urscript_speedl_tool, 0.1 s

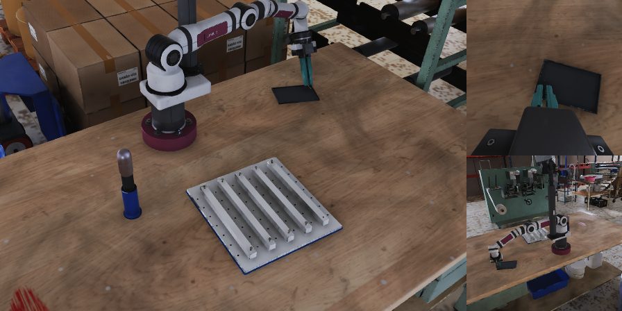R 294 939 1501, 19 87 -46, -93 0 -38, 6. Camera 968, 2 65 76, 100 -3 0

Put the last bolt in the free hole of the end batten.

speedl(in_tool([0.005, 0.003, -0.007, 0.00, 0.00, 0.00]), a=5)
rq_move(255)
